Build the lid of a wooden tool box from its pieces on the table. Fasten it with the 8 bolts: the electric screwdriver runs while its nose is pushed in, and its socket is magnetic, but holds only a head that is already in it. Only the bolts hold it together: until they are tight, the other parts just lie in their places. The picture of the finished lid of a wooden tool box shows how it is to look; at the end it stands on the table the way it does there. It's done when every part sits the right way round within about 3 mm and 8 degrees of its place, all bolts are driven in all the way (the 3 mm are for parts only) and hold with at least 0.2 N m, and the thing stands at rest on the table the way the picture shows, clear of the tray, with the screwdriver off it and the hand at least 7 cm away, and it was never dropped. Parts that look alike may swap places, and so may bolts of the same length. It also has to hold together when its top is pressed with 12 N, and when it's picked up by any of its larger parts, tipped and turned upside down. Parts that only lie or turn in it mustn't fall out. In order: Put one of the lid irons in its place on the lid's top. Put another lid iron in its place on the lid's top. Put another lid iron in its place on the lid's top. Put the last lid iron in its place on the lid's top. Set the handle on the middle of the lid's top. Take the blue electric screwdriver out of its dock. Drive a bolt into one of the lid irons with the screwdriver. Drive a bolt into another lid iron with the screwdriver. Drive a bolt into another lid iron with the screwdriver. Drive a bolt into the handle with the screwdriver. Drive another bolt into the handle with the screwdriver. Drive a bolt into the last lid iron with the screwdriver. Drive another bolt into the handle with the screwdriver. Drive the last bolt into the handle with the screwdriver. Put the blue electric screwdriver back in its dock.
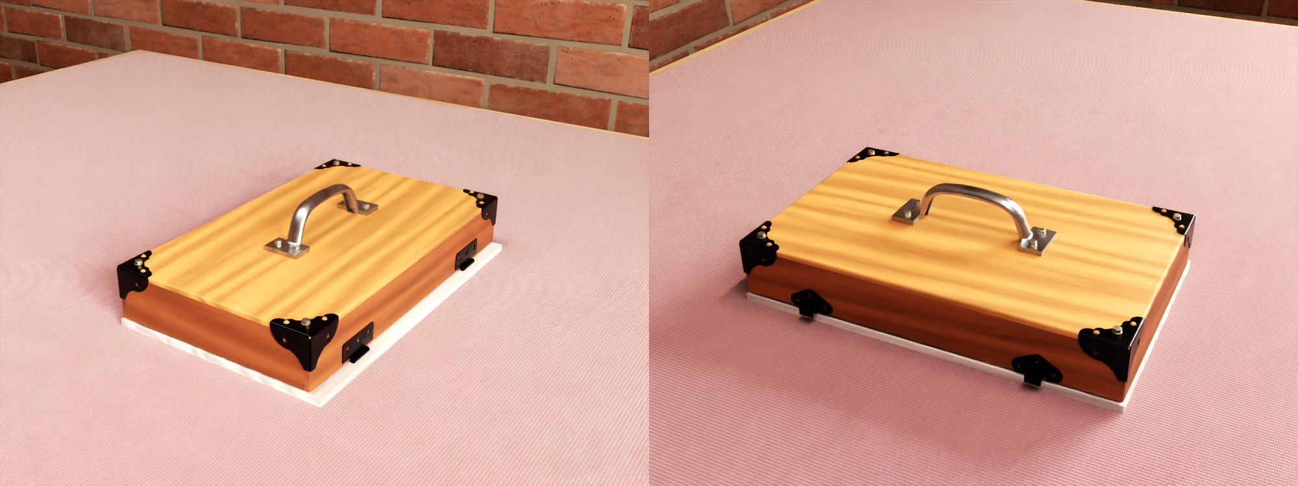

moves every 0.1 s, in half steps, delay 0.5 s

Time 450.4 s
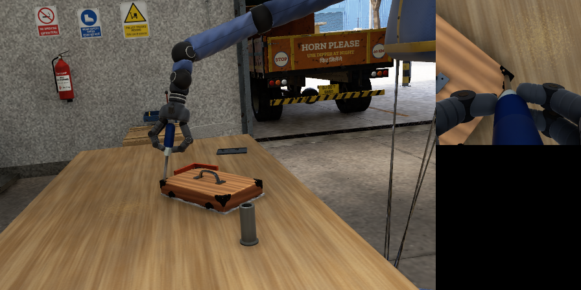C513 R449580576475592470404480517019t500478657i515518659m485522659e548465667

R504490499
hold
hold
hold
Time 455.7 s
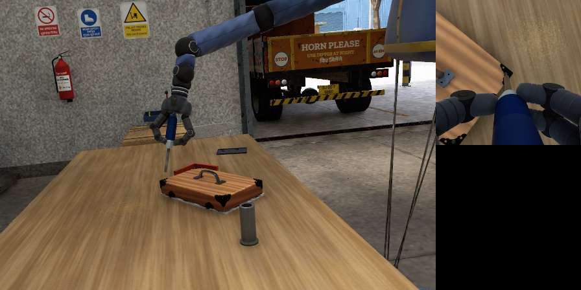C513 R451573580475591468404480517019t500478657i515518659m485522659e552464675

R545488607506516488500
R548490608508516490500
R550494608508516490500e541484552
R550494608508514490500
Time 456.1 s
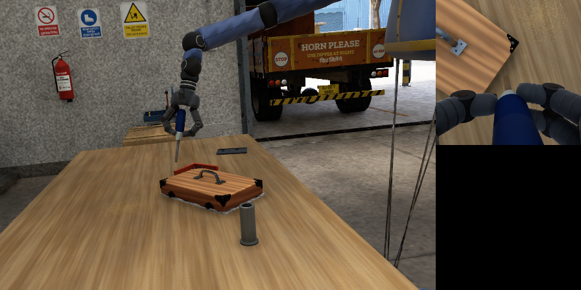C513 R459570598477593472404483524019t500478657i515518659m485522659e559460688

R550494610508514490500
R550496610508516490500e543486543
R552498607508516490500
R550500610508516490500
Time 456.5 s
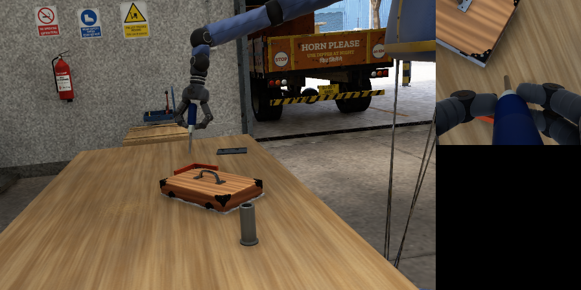C513 R469568622480596479407488534019t500478657i515518659m485522659e568457702

R552506609510516491500e544492539
R550506608510516491500
R549506606508516492500e540492532
R549508604508516492500
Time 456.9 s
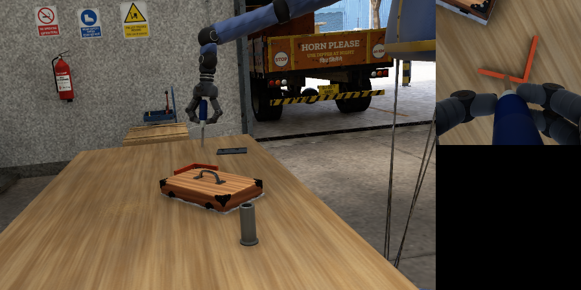C513 R480568646485598485411493545019t500478657i515518659m485522659e579453714

R548512602509516494500
R548520602509516494500e536502524
R544524594509514494500
R540526583509512496500
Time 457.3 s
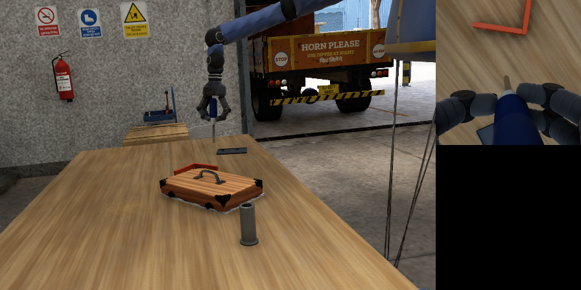C513 R491570670489599493416495555019t500478657i515518659m485522659e590451723

R534526568507510496500
R525524547e512508506
R517518529502502500500
R510510516502502500500
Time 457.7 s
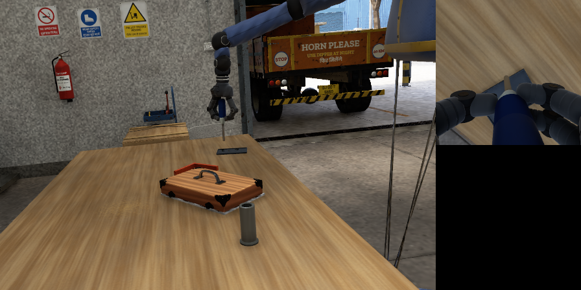C513 R501575693493600499423495564019t500478657i515518659m485522659e599450730

R505502505
R502498500
hold
hold
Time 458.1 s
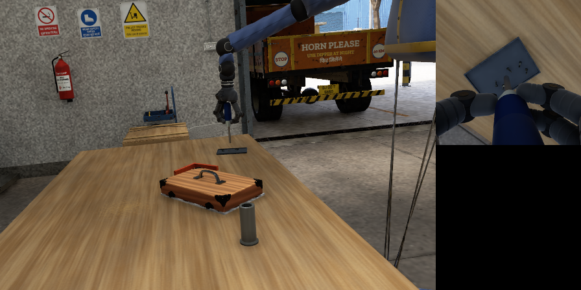C513 R507582707496600503427495568019t500478657i515518659m485522659e605451733

hold
hold
hold
hold
hold
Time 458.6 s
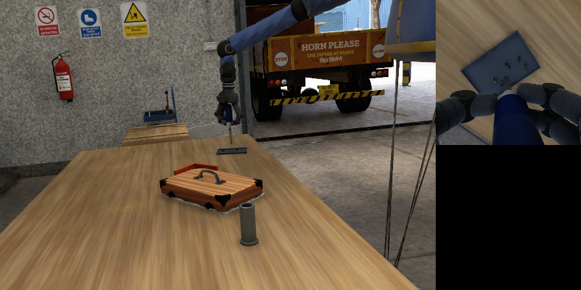C513 R507583709496600504427495568019t500478657i515518659m485522659e606452734

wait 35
R497498495
R488504493
R479512488
R475516487
R476516487
R483516490
R494512491
R503508493
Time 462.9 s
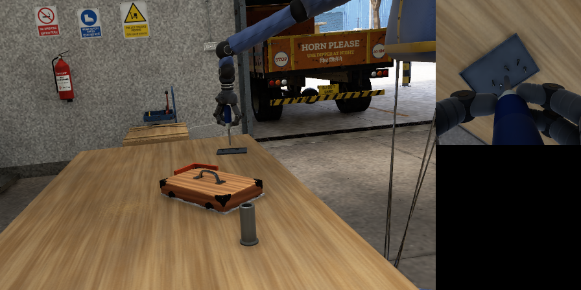C513 R505585708496600504427495568019t500478657i515518659m485522659e604453733

R509502494
R513498493
R515494494
R518494496
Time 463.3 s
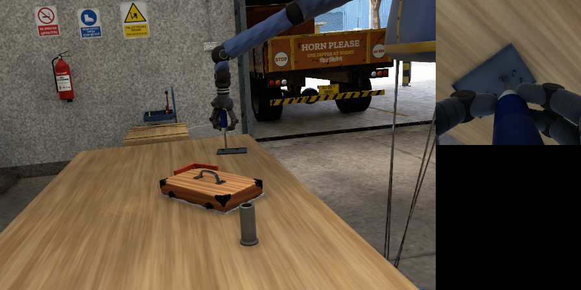C513 R501590706496600503427495568019t500478657i515518659m485522659e599456729

R516494498
R517496502e505496503
R515494505
R514494507
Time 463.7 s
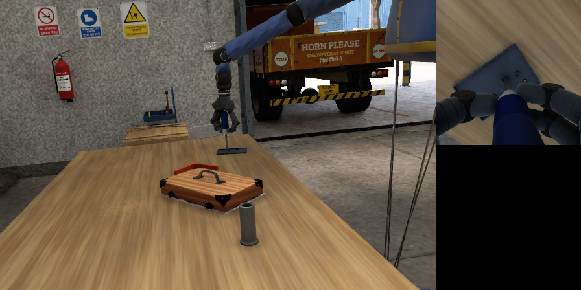C513 R502591705496600504427495568019t500478657i515518659m485522659e599457729

R512496509
R511494512
R507494513
R505494513
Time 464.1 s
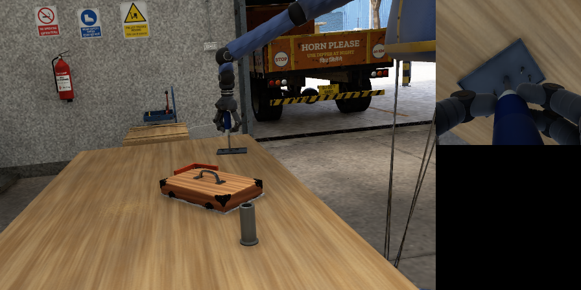C513 R506591705496600504427494568019t500478657i515517659m485522659e602457730

R503494512
R500494510
R499492506
R501488504
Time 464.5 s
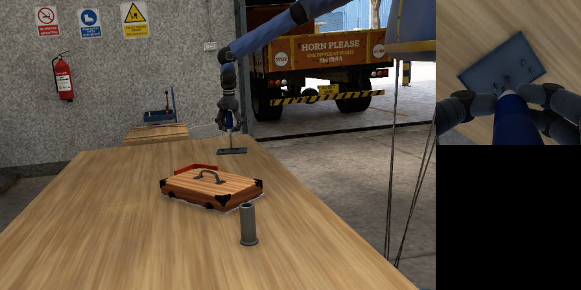C513 R508591708496600504427495569019t500478657i515517659m485522659e604456732

R505482505
R506478507
R505480511
R506484515
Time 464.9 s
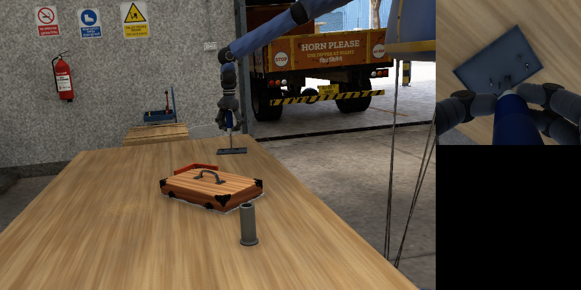C513 R508591711496600504427495568019t500478657i515518659m485522659e605456732

R505490511
hold
hold
hold
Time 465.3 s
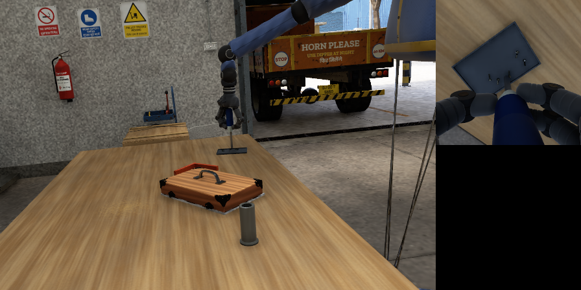C513 R508588713496600504427494568019t500478657i515517659m485522659e606455733

R501494498
hold
hold
hold
hold
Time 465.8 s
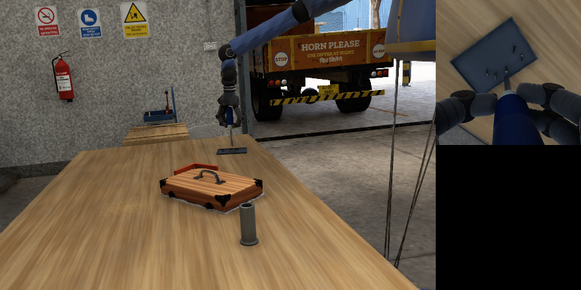C513 R509588715496600504427495568019t500478657i515517659m485522659e607454734

hold
Ri500491495
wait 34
R497496497
R489498496
R480500494
R478502493
R484504493
R493506496
R503504497
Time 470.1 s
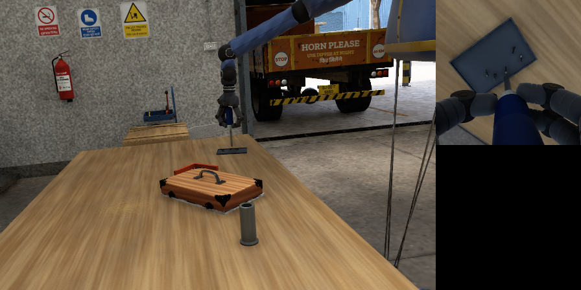C513 R508588715496600504427495568019t500478657i515517659m485522659e607454734

R512500499e500500500
R514496499
R511494495
R507492496
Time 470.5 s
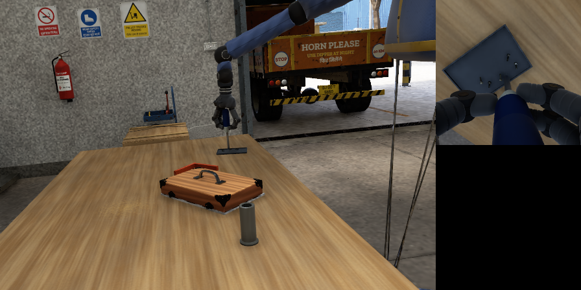C513 R504590714496600503427495569019t500478657i515517659m485522659e603456731

R503488497
R506484501
R513482501
R519482502
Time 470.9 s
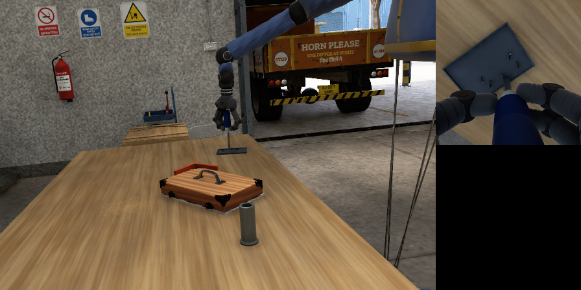C513 R505591714496600504427494568019t500478657i515517659m485522659e604455732

R521486501
R515490501m500484493
R508492498
hold
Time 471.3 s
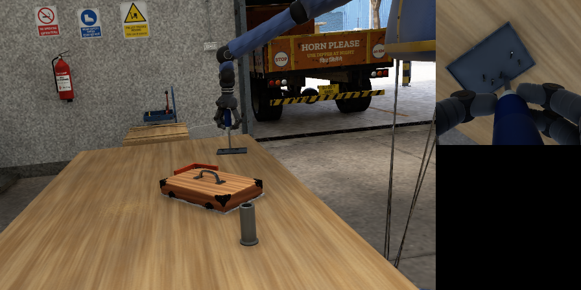C513 R506589714496600504427494568019t500478657i515517659m485522659e605455732

hold
hold
R501494498
hold
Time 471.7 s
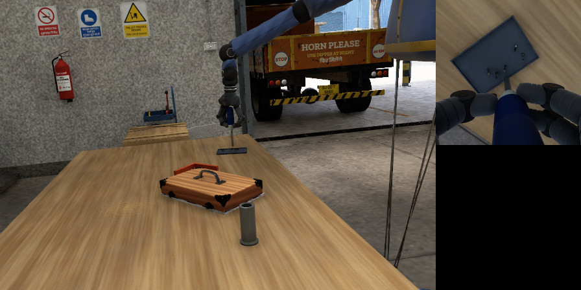C513 R510588715496600504427494568019t500478657i515517659m485522660e608454734

hold
hold
Rm500484492
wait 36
R498498490
R494500485
R494502485
R495502489
R498504492
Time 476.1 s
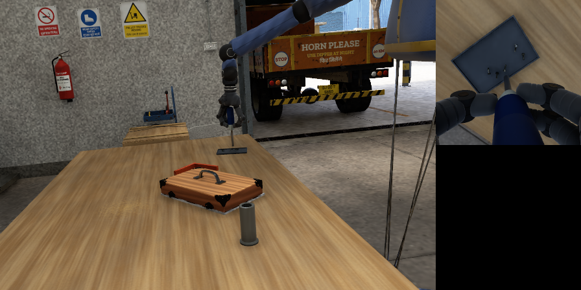C513 R510588715496600504427495568019t500478657i515517659m485522660e608454734

R501502496
R501498498
hold
R496496493
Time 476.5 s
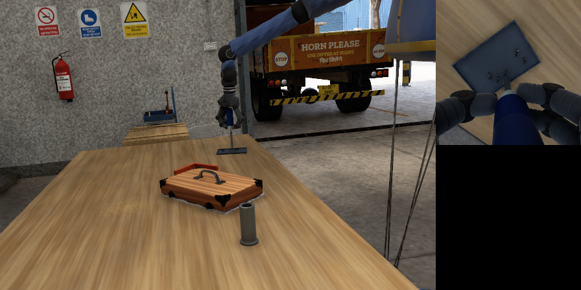C513 R508589713496600504427495568019t500478657i515517659m485522660e607455734

R491496488
R486496483
R483496481
R483496481
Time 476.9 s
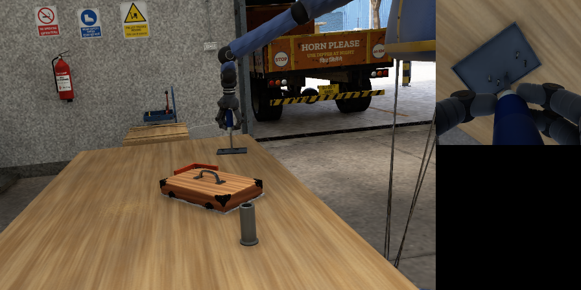C513 R508590712496600504427495568019t500478657i515517659m485522660e606455733

R483496481e476502485
R486496483
R483494481
R485496481
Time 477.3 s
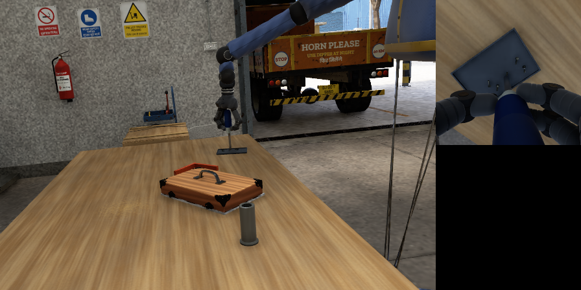C513 R505590710496600504427495568019t500478657i515517659m485522659e604456732

R483496481
R484494483
R483496481
R483496481
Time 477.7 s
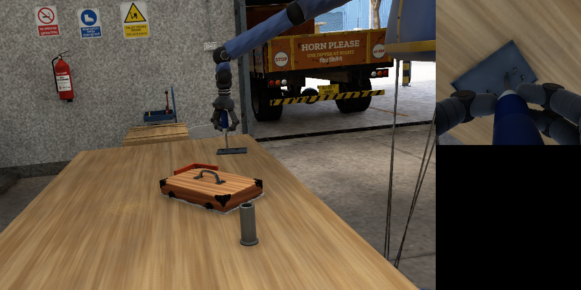C513 R502590707496600504427495569019t500478657i515517659m485522659e600456729

R484494483
R484494483
R483494481
R486494483
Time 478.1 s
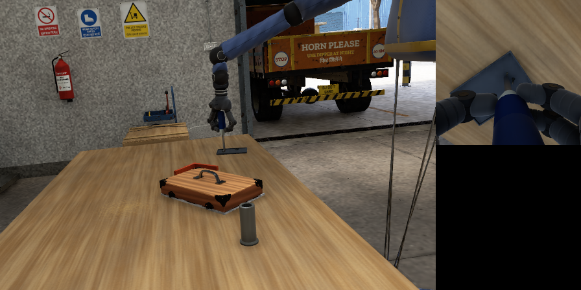C513 R498590703496600504427495568019t500478657i515517659m485522659e596457727

R489494486
R494494491
R499492494
R504486499
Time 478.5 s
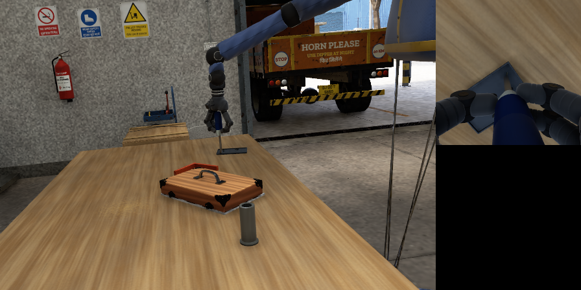C513 R494590700496600504427495568019t500478657i515517659m485522659e592458724

R507482504
R512482509
R513486511e505492505
R510490506
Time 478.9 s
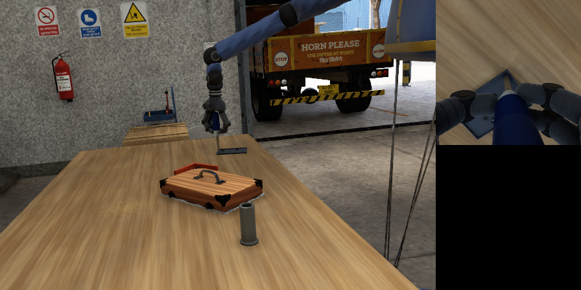C513 R491590698496600504427495568019t500478657i515517659m485522659e590458722

hold
hold
hold
hold
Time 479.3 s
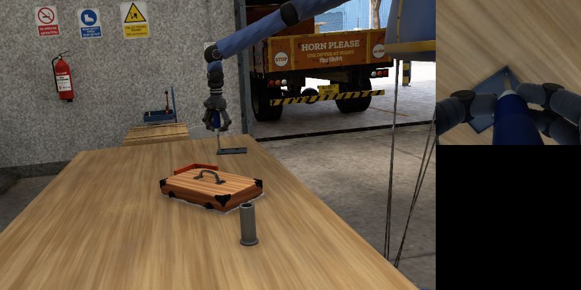C513 R493588699496600504427494568019t500478657i515517659m485522659e591457723

hold
hold
hold
hold
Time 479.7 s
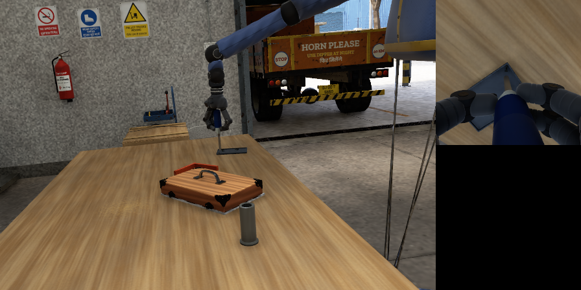C513 R493588700496600504427495568019t500478657i515517659m485522659e592456724

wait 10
R506494501499500504500
R509494504494498508500
R519496512487496515500
R526498516483496523500
R534502523478496530500
R534502525473494535500
R537506526470492538500
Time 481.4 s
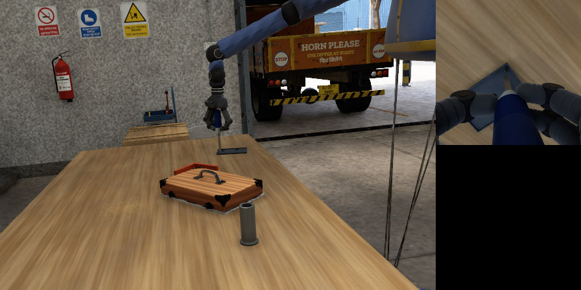C513 R494587700494600503427494568019t500478657i515517659m485522659e593456725

R535508527470494540500
R534512525471494542500
R533516525473494541500e587520521
R533522525473494541500
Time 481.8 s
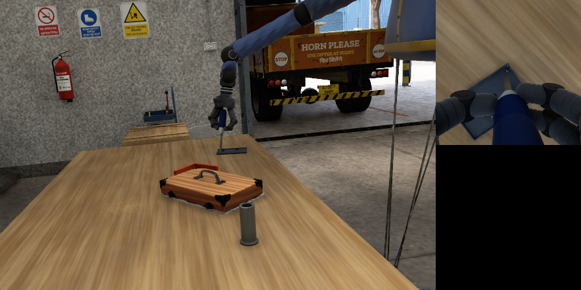C513 R498589704478597489426491567019t500478657i515517659m485522659e610457735

R530522522473494541500i500492496
R527524520474494539500
R525526519475496534500
R519526512480498529500
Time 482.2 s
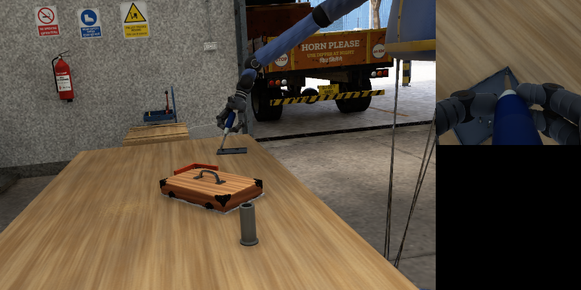C513 R504591708454583468426484566019t500478657i515517659m485522659e635460744

R514522507488498521500
R509514502493498512500
R506506501497500505500
R502500500
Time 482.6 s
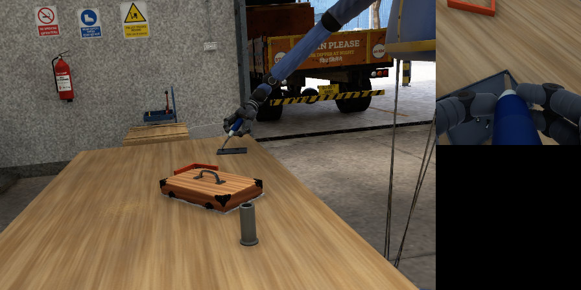C513 R509597713436560452429477566019t500478657i515517659m485522659e647467745

hold
hold
hold
hold
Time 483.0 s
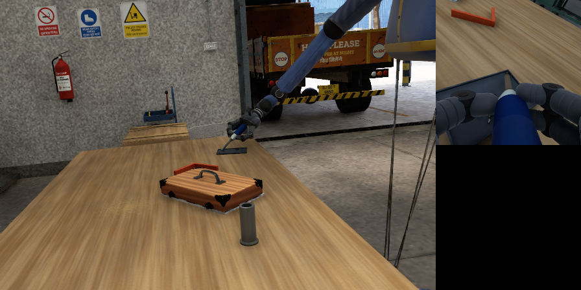C513 R511601714431547446430475567019t500478657i515517659m485522659e649476743

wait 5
Ri500492497
hold
hold
hold
R501496496
R499498494
R497500495
R495500495
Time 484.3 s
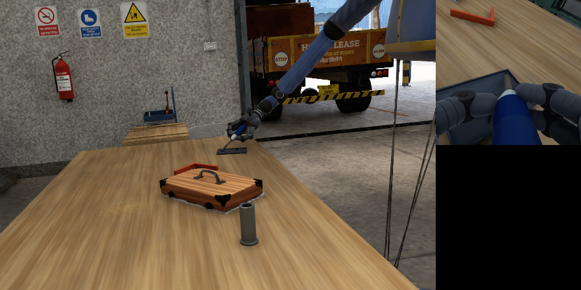C513 R511602715430547446431474567019t500478657i515517659m485522659e649477743

R496498493
R496498491
R496498493
R497498495
R499496496
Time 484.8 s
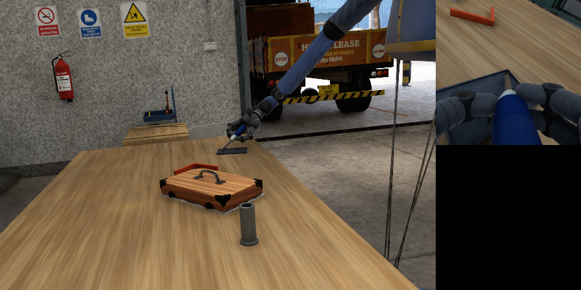C513 R511602714430547446431474567019t500478657i515517659m485522659e649477742

R499496496
R499496496
hold
R501496496
